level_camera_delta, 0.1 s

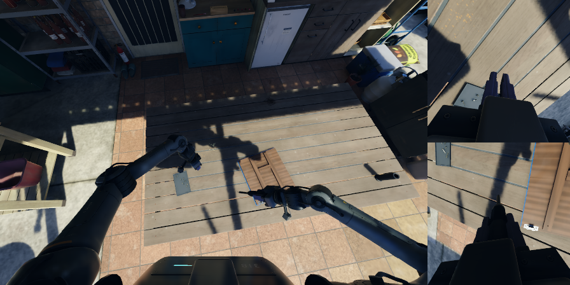R 228 781 17, -43 90 9, 76 30 57, 29. L -102 903 183, 18 97 -19, 64 -26 -73, 10. Base. Head 0 69. Camera 1002, 0 93 36, 100 0 0

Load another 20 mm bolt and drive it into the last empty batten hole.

R547484499498473480471 L484503495504532500501 B500500500
